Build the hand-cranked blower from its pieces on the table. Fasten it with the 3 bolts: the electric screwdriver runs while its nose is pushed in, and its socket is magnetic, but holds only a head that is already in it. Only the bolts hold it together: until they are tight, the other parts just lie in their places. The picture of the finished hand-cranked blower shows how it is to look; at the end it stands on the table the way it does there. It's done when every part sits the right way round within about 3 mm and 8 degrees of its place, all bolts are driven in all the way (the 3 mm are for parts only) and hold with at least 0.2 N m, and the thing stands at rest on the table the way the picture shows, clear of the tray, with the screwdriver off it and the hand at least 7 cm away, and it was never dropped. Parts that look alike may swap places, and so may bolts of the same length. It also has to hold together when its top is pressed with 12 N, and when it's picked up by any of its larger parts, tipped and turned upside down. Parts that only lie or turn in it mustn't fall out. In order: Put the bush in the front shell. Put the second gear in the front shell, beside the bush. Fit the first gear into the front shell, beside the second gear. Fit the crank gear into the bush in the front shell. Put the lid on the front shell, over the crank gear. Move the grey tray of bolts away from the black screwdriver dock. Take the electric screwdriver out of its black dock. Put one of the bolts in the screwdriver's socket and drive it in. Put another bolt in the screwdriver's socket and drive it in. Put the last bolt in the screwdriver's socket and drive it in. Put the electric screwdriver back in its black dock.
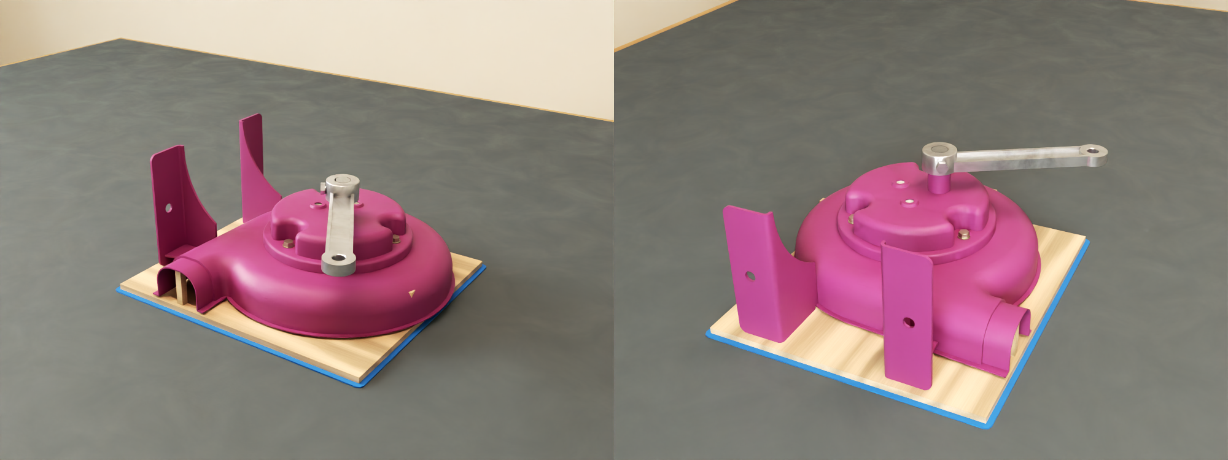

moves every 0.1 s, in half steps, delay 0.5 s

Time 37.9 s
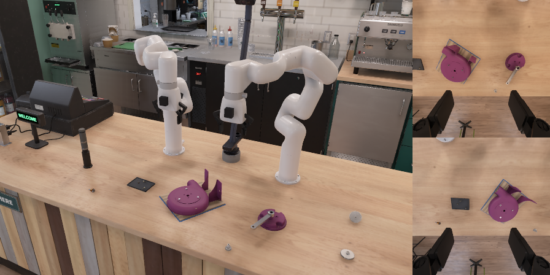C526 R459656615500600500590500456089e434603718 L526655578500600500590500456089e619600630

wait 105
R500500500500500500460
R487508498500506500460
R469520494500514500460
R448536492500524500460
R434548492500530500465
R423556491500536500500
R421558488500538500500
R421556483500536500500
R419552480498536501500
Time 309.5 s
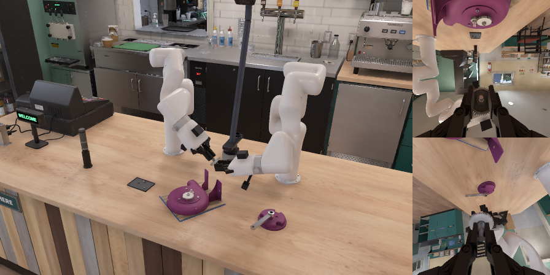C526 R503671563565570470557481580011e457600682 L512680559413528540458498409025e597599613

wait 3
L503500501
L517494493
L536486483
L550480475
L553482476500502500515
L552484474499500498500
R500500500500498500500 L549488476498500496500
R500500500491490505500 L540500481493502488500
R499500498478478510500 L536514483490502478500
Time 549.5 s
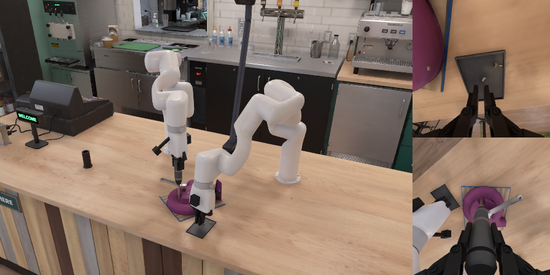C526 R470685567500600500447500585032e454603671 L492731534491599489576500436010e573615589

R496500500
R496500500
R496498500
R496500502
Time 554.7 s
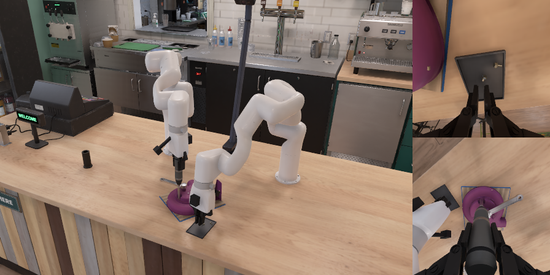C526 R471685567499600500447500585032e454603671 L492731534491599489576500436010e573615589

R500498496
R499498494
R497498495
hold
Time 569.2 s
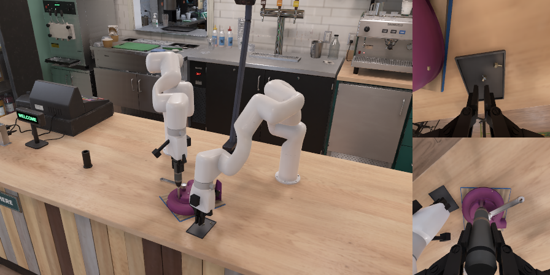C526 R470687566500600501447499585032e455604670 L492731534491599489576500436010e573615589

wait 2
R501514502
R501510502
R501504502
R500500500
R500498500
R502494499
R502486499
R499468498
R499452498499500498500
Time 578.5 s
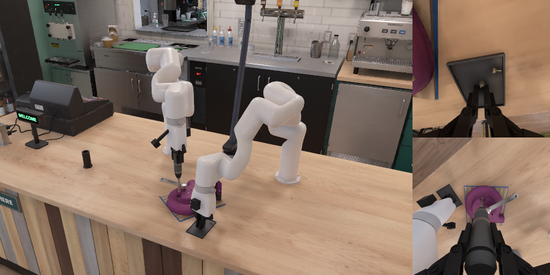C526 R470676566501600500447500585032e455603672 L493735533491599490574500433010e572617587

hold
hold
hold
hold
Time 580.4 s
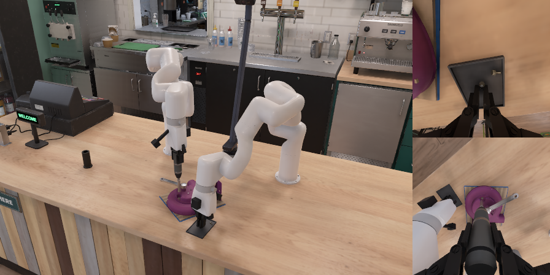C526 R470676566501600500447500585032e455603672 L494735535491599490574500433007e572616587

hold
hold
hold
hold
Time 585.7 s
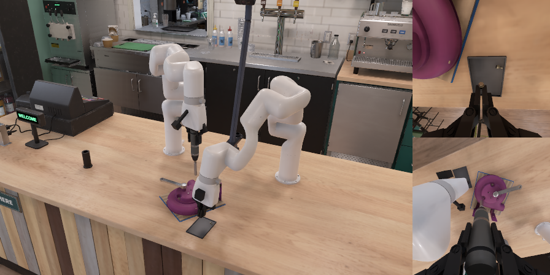C526 R491650565501600500426501567032e460606665 L495723538482598501584516448003e580611590

R501520497 L503488519528476510500
R497506499500500500500 L505490518528476510500
L505488518529476507500
L505488518531476506500
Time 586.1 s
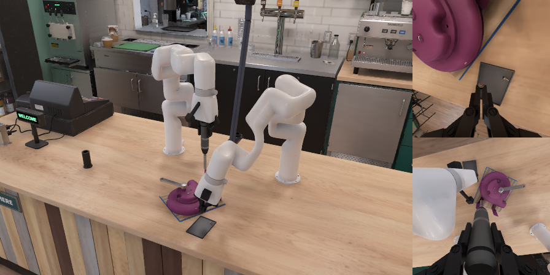C526 R498649565501600500420500560032e462607662 L495720542471595514590532471003e584610590

L505486518531478506500
L507486517532478505500
L504486520531480504500
L504488520533480503500
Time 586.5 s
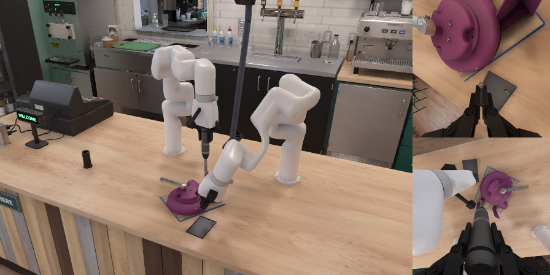C526 R498652565501600500420501560032e461607663 L496718546461588526591542495003e588609589

L504488520533480503500
L505488518533482503500
L503486519535482502500
L506488515534484500500
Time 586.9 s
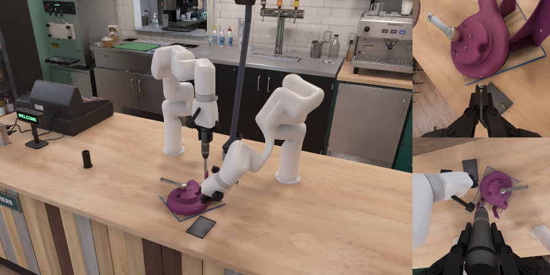C526 R498652565501600500420501560032e461607663 L497715550452579538588543520003e591609588

L505486518536484499500
L506484520536484499500
L507486521535486497500
L506488520537488496500
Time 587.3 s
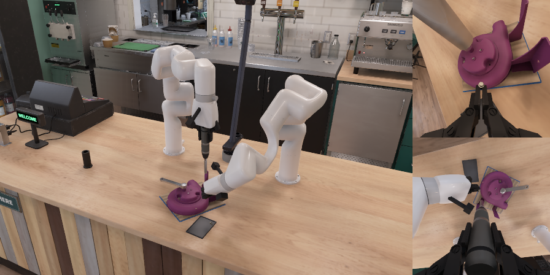C526 R498652565501600500420501560032e461607663 L498712555445567549583536543003e594610586

L505490518537490496500
L504488516533490498500
L502490512526494498500
L500492509517496498500
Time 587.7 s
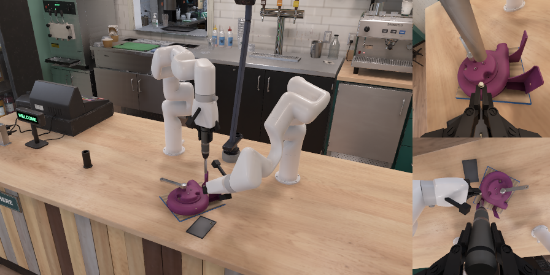C526 R498652565501600500420501560032e461607663 L499709559439554558577521561003e596611584

L500496504509498500500
hold
L500500500
hold
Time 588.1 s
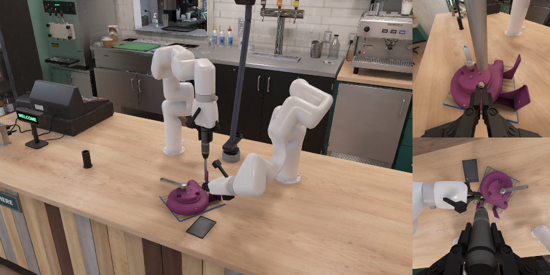C526 R498652565501600500420501560032e461607663 L500706562436541565572504569003e597613581

hold
hold
hold
hold
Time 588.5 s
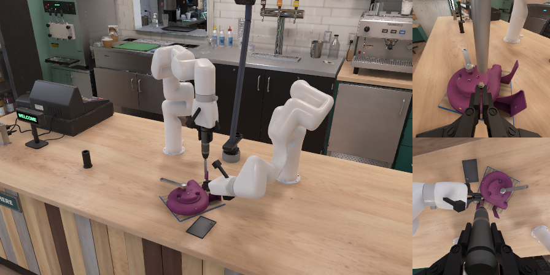C526 R498652565501600500420501560032e461607663 L500706563435538566572501570003e597614580

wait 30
R500500500
R498510501
R496520502
R496524502
R496522502
R498520501
R497518499
R499510498
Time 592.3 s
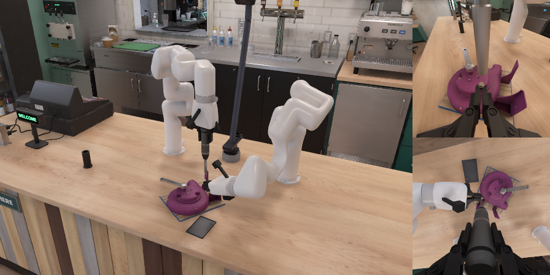C526 R498655565501600500420501560032e461607664 L500706563435538566572501570003e597614580

hold
hold
R501498502
hold
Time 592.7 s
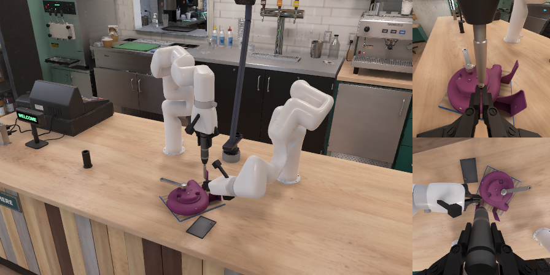C526 R497660565501600500420501560032e461606665 L500706563435538566572501570003e597614580

hold
hold
hold
hold
hold
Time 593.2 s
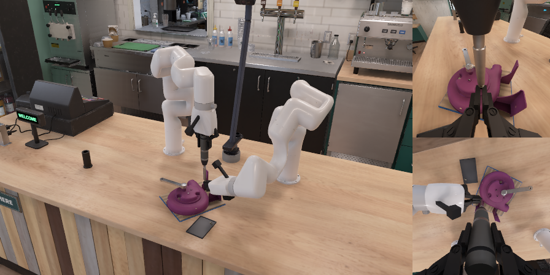C526 R497660565501600500420501560032e461606665 L500706563435538566572501570003e597614580

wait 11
R501496497
hold
hold
hold
hold
hold
hold
hold
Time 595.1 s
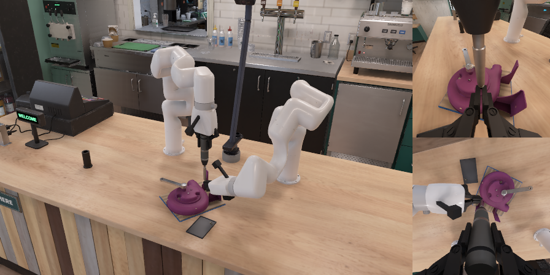C526 R498660565501600500420501560032e461606665 L500706563435538566572501570003e597614580

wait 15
R500500500
R500504500
hold
hold
hold
hold
hold
hold
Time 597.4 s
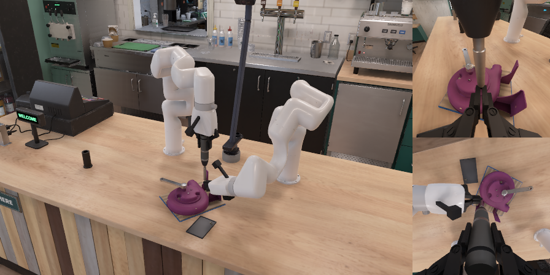C526 R498661565501600500420501560032e461606665 L500706563435538566572501570003e597614580

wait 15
R501500502
hold
hold
hold
hold
hold
hold
hold
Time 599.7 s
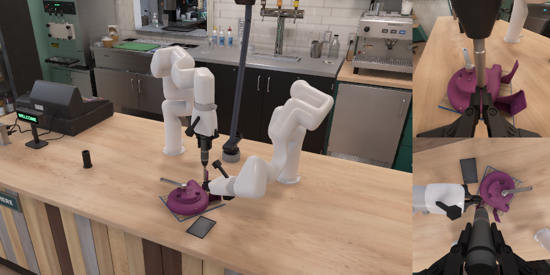C526 R498661565501600500420501560032e461606665 L500706563435538566572501570003e597614580

hold
hold
hold
hold
hold
hold
hold
hold
hold
hold
hold
hold
hold
hold
hold
R500500500
R500502500
hold
L500498500
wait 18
R501502502500506500500
R501500502500520500500
R498500501500530500500
R497502499502532499500
R497502499502534499500
R500502500500534500500
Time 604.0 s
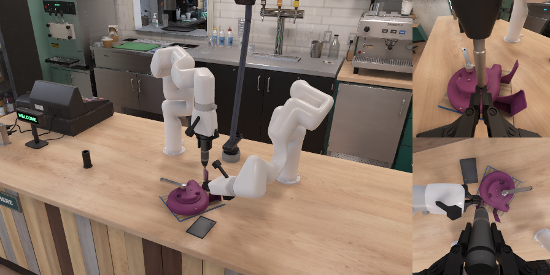C526 R498661565501600500421501561032e461606665 L500706563436538566572501570003e597614581

R503502501500534500500
R502502499500532500500
R503502501500532500500
R502502504500532500500
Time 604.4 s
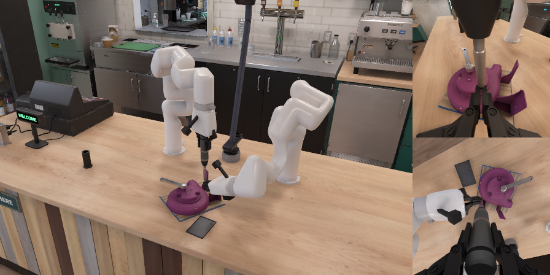C526 R497661565501600500438501578032e461606665 L500706563436538566572501570003e597614581

R502502504500526500500
R501500502502514499500
hold
hold
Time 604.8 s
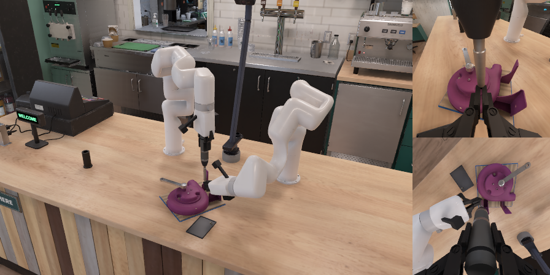C526 R498661565500600500459501591032e462606666 L500706563436539566572501570003e597614581

hold
hold
hold
hold
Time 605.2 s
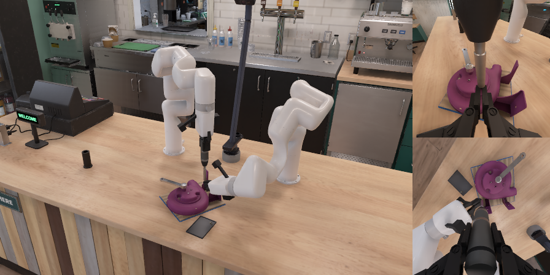C526 R498661565500600499471501596032e462606666 L500706563436538566572501569003e597614581

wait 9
L500500500500500500514
L500500500500500500503
hold
hold
hold
hold
hold
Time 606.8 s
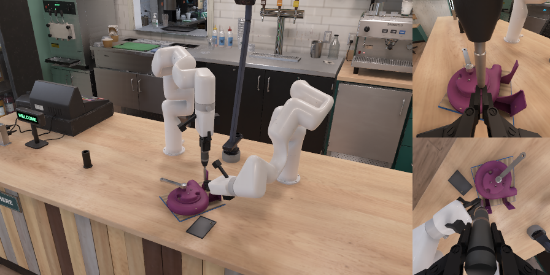C526 R498661566500600500470500596032e462606666 L500706563435538566572501570009e597614581

hold
hold
hold
hold
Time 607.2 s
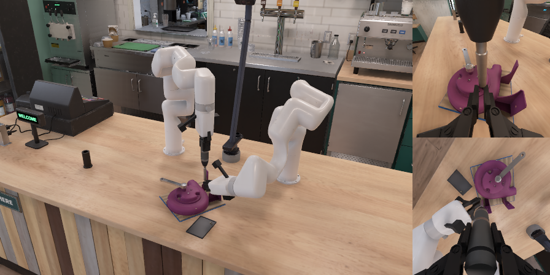C526 R498661565500600500471500596032e462606666 L500706563435538566572501570008e597614581

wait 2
L501502497
L506506494
R500498500 L512506489
L517502482
L522496477
L524492478
L517492482
L507496492
L502500499
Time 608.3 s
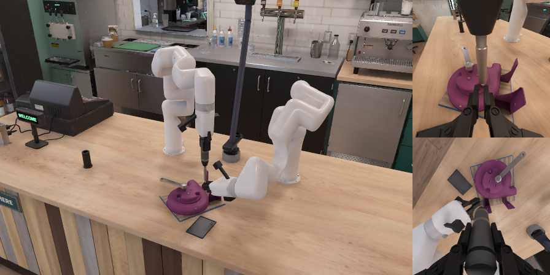C526 R498661565501600500471500596032e462606666 L502707561435538566572501570008e598614580

hold
hold
hold
hold
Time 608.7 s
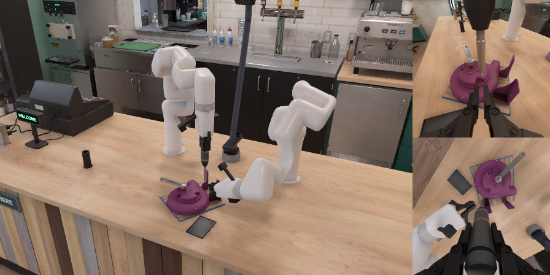C526 R498661565501600500471500596032e462606666 L506705557435538566572501570008e600614580

hold
hold
hold
hold
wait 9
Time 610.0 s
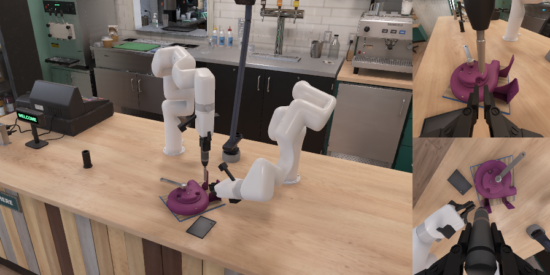C526 R498661565501600500471500596032e462606666 L506705557435538566572501570008e600614579

hold
L500500500500500500505
R494506506498500501500 L501502497497500495500
R484518513 L501504493493500488500
R474532519 L500508487486498482496
R468542524499500503500 L500514484482498475500
R476546522 L501514481480498472500
R488548516 L500514479478498471500
R493544508 L499514478476496472500
R497534504 L500516482475496470500
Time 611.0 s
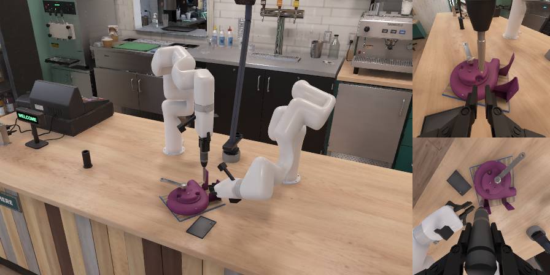C526 R496664567500600499470501596032e461604670 L506706556438544565572499570013e598613582

R501518502 L501516481475496470500
R501508502 L500516482476496472500
L501514481476496472500
L503514480476496472500
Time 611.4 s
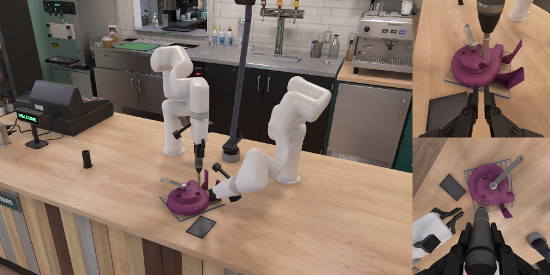C526 R491675571499600499470501595032e460602673 L507709552448565555570495571010e594609587

R500496500 L502514478475496470500
L501516481475496470500
L501514481474494473500
L501514481474494473500
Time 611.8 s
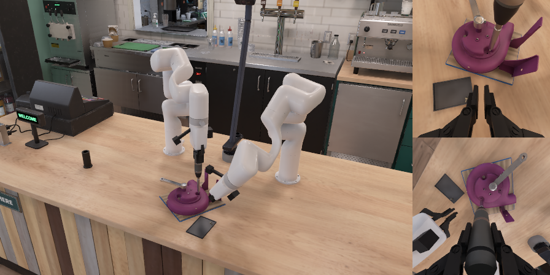C526 R491679571499600499470501596032e460602673 L507713548462583541567494574010e590608592

L501514481474496473500
L501514481474496473500
L503514480474494473500
L502516483475494475500
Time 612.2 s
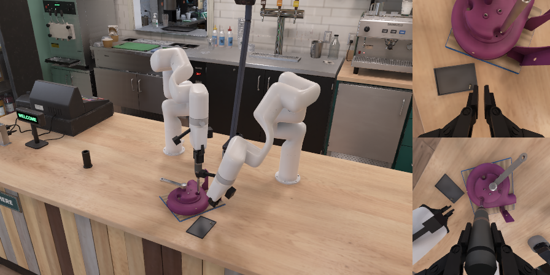C526 R491679571499600499470501596032e460602673 L507716543480595524563493578010e586607594

L502526487481496481500
L500538491486498487500
L502542495492500493500
L501540497
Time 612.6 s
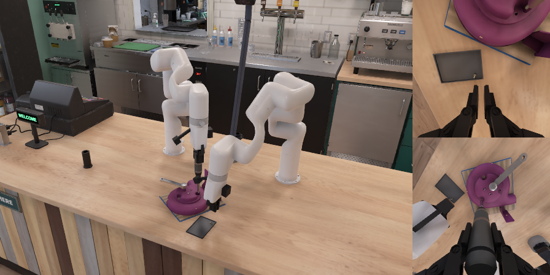C526 R491679571499600499470501596032e460602673 L507719539498600505558496581010e580609595

L500528500
hold
hold
hold
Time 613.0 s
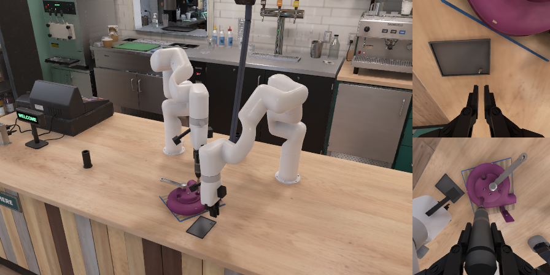C526 R491679571499600499470501596032e460602673 L508725536511599494556499583010e575612593

hold
hold
hold
hold
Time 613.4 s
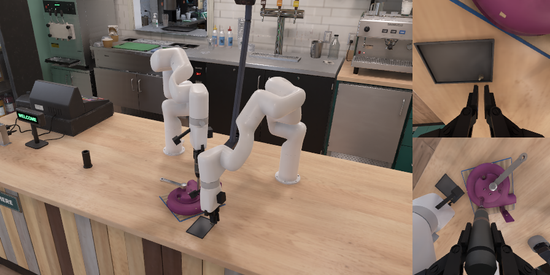C526 R491679571499600499470501596032e460602673 L507730536511599492556500583010e574613592

hold
hold
hold
hold
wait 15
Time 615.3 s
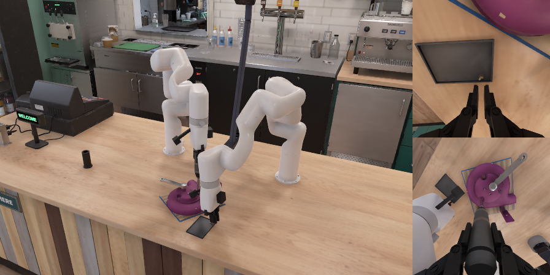C526 R491679571499600499470501596032e460602673 L508730536511599492556500583010e574613592

hold
R499504498
R498512496
R495518496
R495516496
R496508497
R499502498
hold
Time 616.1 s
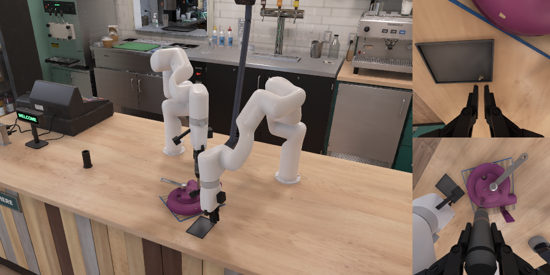C526 R491680571499600499470501595032e460602673 L508730536511599492556500583010e574613592

hold
hold
hold
hold
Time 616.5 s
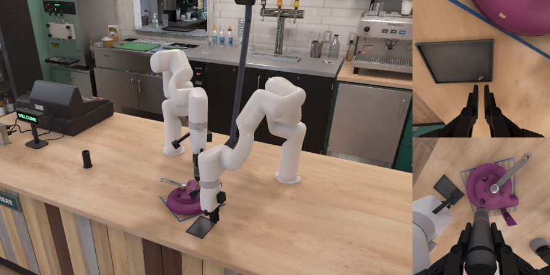C526 R490683570499600499470501596032e460603672 L508730536511599492556500583010e574613592

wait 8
R501498502
hold
R501498502
R501498502
hold
hold
hold
hold
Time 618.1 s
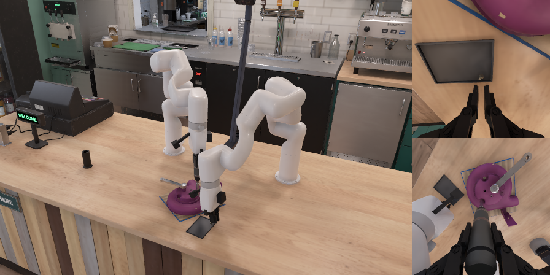C526 R490683571499600499470501596032e460603672 L508730536511599492556500583010e574613592

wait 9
R500500500
R500504500
R500508500
R500510500
R500508500
hold
R500498500
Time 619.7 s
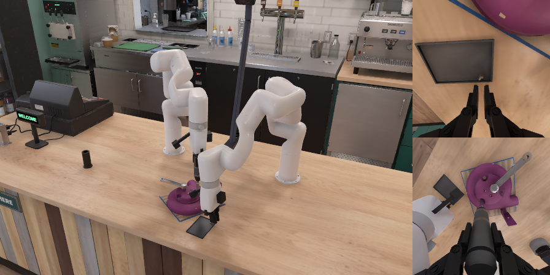C526 R490683571499600499470501596032e460603672 L508730536511599492556500583010e574613592

hold
hold
hold
hold
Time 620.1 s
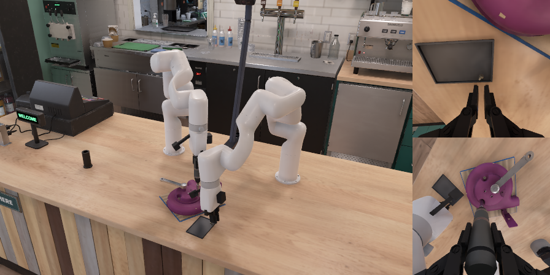C526 R490685571499600499470501596032e460603672 L508730536511599492556500583010e574613592

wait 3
R500504500
R500510500
R500514500
R501514502
R501514502
hold
R498514501
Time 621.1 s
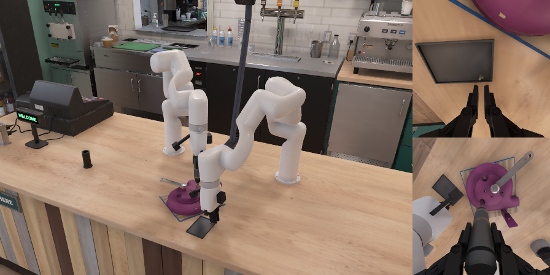C526 R490685571499600499470501596032e460603672 L508730536511599492556500583010e574613592

R498514501
hold
R499514503
R499516503
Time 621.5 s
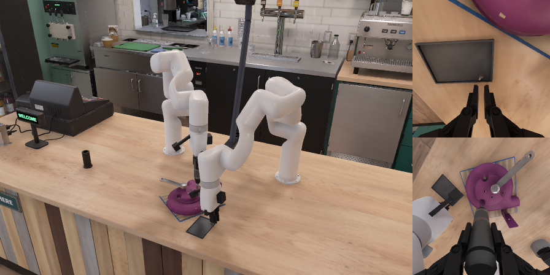C526 R491686571499600499470500596032e460603671 L508730536511599492556500583010e574613592

hold
hold
R500514500
R500516500
